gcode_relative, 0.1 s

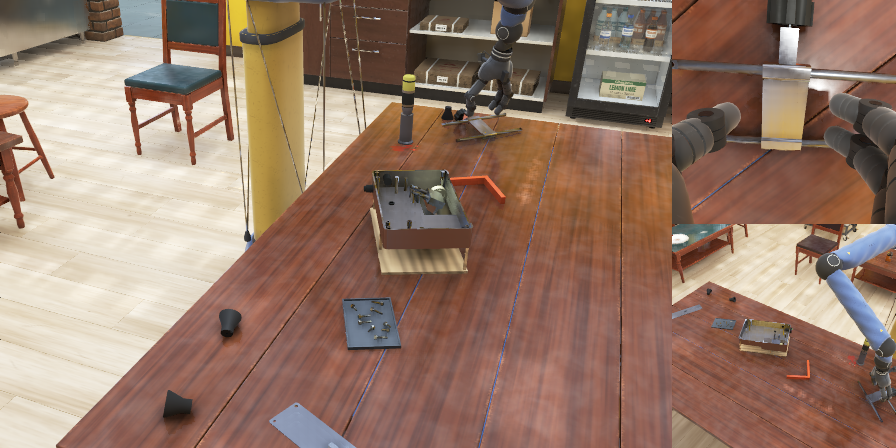R 628 -83 85, -19 16 -97, 67 74 -1, 74, tips 0 -49 177, 15 47 178, -15 47 178. Base. Camera 877 -2095 757, -30 82 -48, 94 35 1

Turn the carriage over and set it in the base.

G91 G1 X-0.5 Y0.9 Z-4.6 A0.3 B0.1 C0.0 S68.9
M100 (thumb) 0.0 2.5 0.0
M100 (index) 0.0 -1.7 0.0
M100 (middle) 0.0 -1.7 0.0
